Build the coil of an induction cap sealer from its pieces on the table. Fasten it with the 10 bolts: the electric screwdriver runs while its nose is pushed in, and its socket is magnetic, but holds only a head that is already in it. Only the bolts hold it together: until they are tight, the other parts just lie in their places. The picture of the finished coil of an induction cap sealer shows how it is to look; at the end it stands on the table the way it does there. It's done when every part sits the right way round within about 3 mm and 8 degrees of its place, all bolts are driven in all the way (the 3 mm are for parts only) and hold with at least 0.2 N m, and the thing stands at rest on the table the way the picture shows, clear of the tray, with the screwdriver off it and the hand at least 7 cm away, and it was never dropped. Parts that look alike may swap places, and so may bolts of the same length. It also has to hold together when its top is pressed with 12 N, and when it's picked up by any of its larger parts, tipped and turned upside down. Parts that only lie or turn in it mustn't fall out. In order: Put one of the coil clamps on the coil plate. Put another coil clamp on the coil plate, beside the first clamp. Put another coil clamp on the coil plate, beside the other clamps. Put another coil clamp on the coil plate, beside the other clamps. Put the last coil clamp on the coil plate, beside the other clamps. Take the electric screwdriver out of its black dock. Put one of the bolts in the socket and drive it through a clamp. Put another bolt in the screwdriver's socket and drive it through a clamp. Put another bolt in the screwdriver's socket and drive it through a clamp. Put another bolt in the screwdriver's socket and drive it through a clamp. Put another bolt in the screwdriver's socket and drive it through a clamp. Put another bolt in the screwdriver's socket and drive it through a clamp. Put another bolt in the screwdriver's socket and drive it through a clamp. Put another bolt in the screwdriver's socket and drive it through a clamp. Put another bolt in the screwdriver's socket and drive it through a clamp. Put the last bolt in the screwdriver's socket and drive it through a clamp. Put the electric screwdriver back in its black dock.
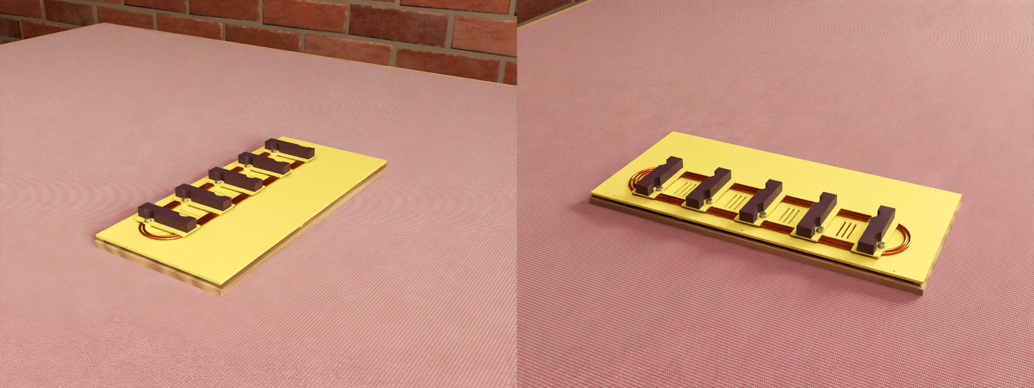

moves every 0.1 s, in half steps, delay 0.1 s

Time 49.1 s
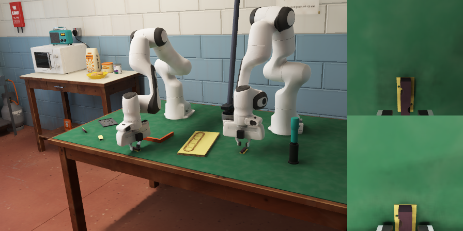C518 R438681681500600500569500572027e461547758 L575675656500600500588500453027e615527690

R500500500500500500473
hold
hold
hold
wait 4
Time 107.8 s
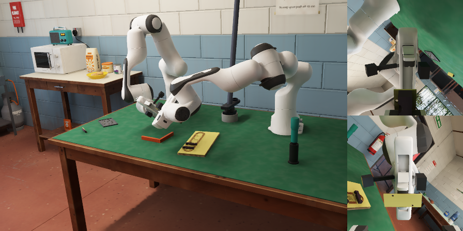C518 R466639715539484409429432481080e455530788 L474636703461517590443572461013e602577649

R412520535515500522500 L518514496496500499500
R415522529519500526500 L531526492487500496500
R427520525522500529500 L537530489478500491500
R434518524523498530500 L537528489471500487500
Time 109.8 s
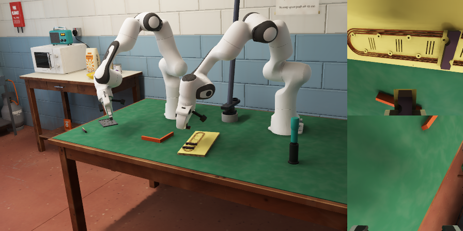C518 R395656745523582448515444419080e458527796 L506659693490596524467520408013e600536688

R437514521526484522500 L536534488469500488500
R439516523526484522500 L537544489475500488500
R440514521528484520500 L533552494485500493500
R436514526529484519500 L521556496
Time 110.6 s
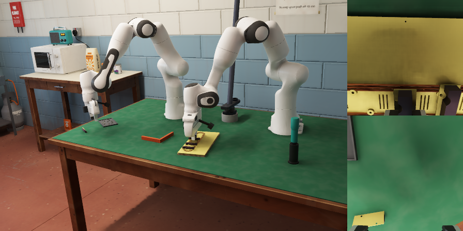C518 R367662757505599489547488413080e449534787 L516676689500600500468500405013e592539694

R424538531513492507500 L499500501
R446550522
R471552514501498501500
R491540503
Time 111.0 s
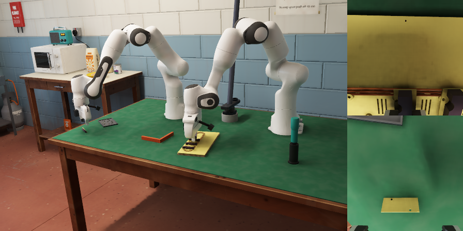C518 R351670763500600500553500415080e439544782 L516677689500600500468500405013e591540694

R501522499
hold
hold
R499500499
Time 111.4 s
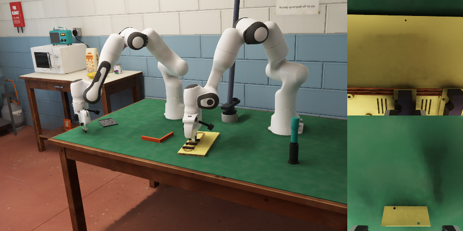C518 R350675764500600500554500416080e436548781 L516677689500600500468500405013e591540694

hold
R500502500
hold
hold
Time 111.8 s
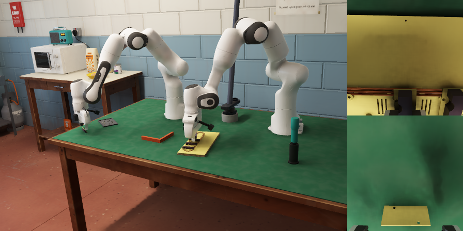C518 R350675764500600500554500416080e436548781 L516677689500600500468500405013e591540694

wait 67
L501502501
L501504501
hold
L499502501
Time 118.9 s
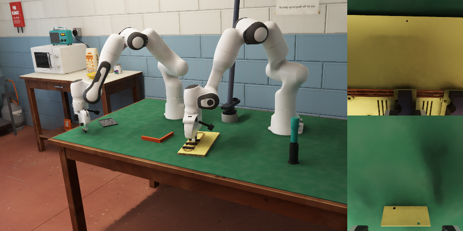C518 R350675764500600500554500416080e436548781 L516678690500600500468500405013e591540694

L499502501
hold
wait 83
L500500500500500500514
L500500500500500500512
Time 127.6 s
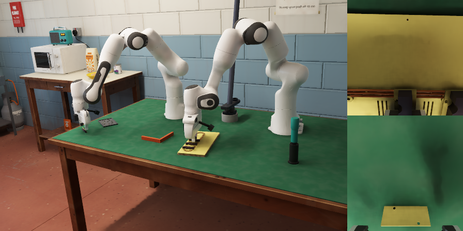C518 R350675764500600500554500416080e436548781 L516678690500600500468500405013e591540694

hold
hold
R500504500 L500496500
R499514499 L501482501
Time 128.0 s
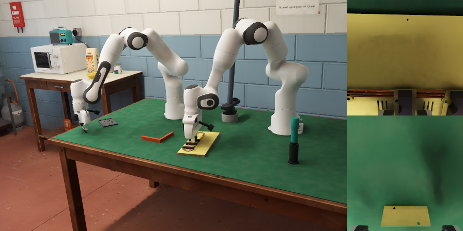C518 R350675764500600500554500416080e436548781 L516678690500600500468500405025e591540694

R499526499 L500466503
R500530500 L499452501
R501524501 L500450500
R500514500 L501458499
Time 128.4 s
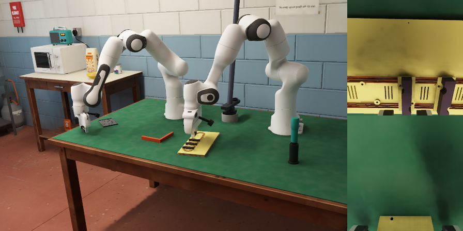C518 R350680763500600500554500416080e434551780 L516672690500600500468500405025e595536695

R499506499 L500472500
hold
L500498500
hold
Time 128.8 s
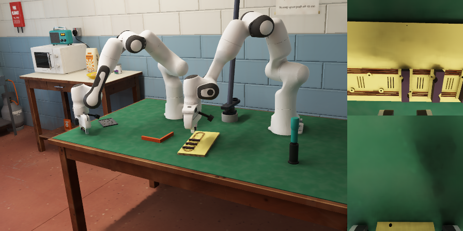C518 R350682763500600500554500416080e433552780 L516665690500600500468500405025e599533697

R500500500500502500460
R500500500500502500460
R500500500500500500460
R500500500500500500460
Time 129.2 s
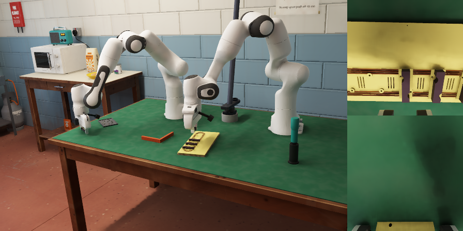C518 R350682763500600500553500415067e433552780 L516665690500600500468500405025e599533697

R500500500500500500460
R500500500500500500490
R500500500500500500490
R500500500500500500490
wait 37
R500496500
R503476500
R509452497
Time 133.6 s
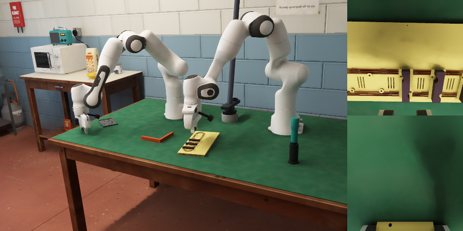C518 R350682763500600500553500415059e433552780 L516665690500600500468500405025e599533697

R521432488500498500500
R541426477499496499500
R563436464493492496500
R577452459487486493500
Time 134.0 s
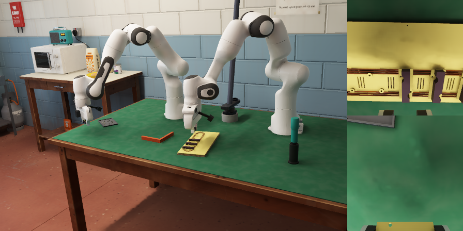C518 R356667760500600498555499416059e441542782 L516665690500600500468500405025e599533697

R581464458480480491500
R579466461475478491500
R574470465475476491500
R567470466473474492500
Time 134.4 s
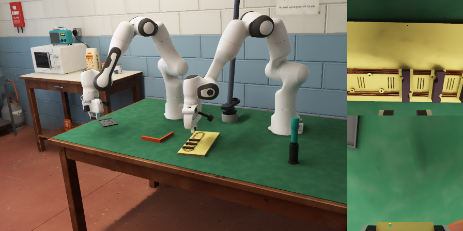C518 R374659751506598484566484427059e451532789 L516665690500600500468500405025e599533697

R564474466472474494500
R564478466469476494500
R566478467470476495500
R564476472470478495500
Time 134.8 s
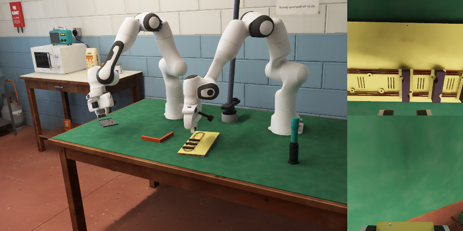C518 R388653744515593465577467446059e458527795 L516665690500600500468500405025e599533697

R564476472470478498500
R564480472469478499500 L496496501
R566480470469478499500 L479486504504496501500
R566482470469478499500 L463474508507492502504
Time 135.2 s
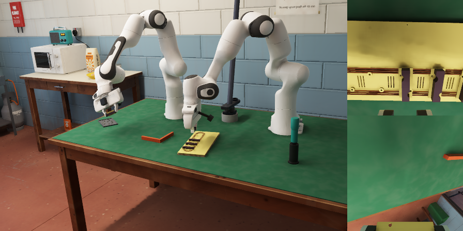C518 R402649738522583449585457468059e464523798 L515665690500600500469500405025e599533697

R566482467469480502500 L456468506511482503500
R567484466467482504500 L456466506518476505500
R566484467466482505500 L459468503523472503500
R566486470466482505500 L459470503523472503500
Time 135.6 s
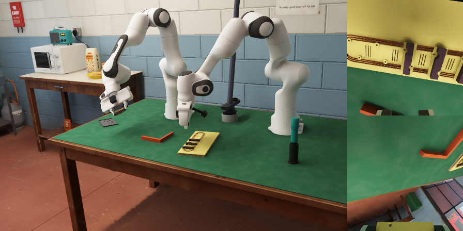C518 R416645731529570435589455492059e470521800 L506658692497599511482510402029e599534695

R566490470466484505500 L457472505523472503500
R564492469466484505500 L459472503524474502503
R566492467466486505500 L460472508525474500500
R567494466466486508500 L459470509524474499500
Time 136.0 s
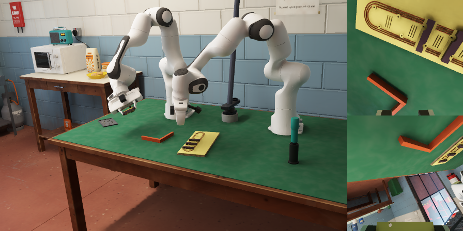C518 R430643724535553423591461514059e473520800 L497652693491596527503527404031e598535692

R564498466464488509500 L457468510526474498497
R563502467464490509500 L457468508526474498500
R566504470463490508500 L459468509524474496500
R571508470466492508500 L459470512526476495500
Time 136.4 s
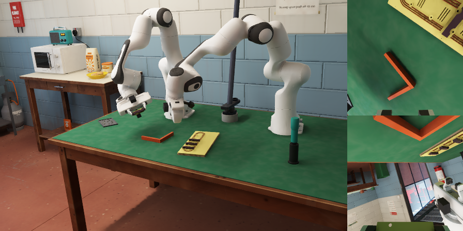C518 R443642718538537415592472528059e472521798 L489646695487591540520542411029e596538689

R577510470466494508500 L456470512526478495500
R585512468467494509500 L456478512523482495500
R587516464473496507500 L459498523514488497500
R583520465482498504500 L464518532506496500505
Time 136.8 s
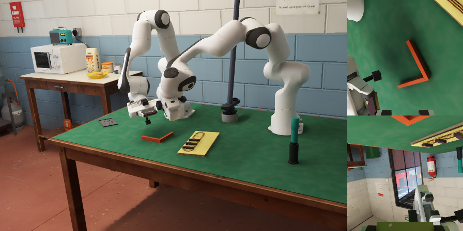C518 R461644710541516410591489539059e468524792 L479640698482582554537557426029e593542686

R566520473490498501500 L475530532
R544516482 L487530521500500500500
R523508492 L496520510500498500497
R507502499500500500500
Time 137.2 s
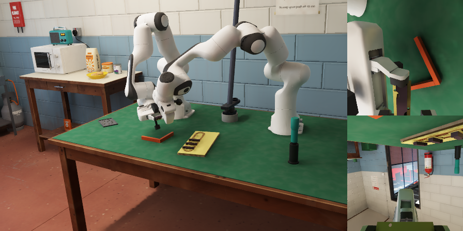C518 R474648705541511410591493541059e464527784 L474645704482581555538557427034e588547685

hold
L500500500
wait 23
L498504507
L497510511
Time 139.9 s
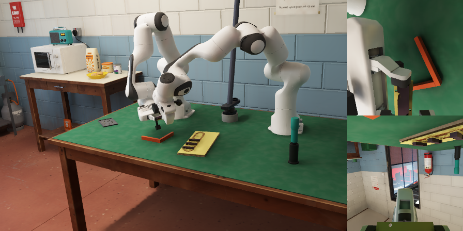C518 R474648705541511410591493541059e464528784 L474646704482581555538557427031e588548685

L497514514
L497512508
L500508506
hold
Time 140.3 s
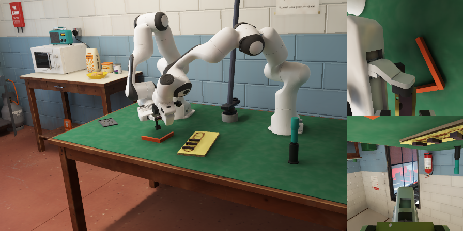C518 R474648705541511410591493541059e464528784 L474648706482581555538557427031e586549686

L500500500
L499498499500502500470
hold
hold
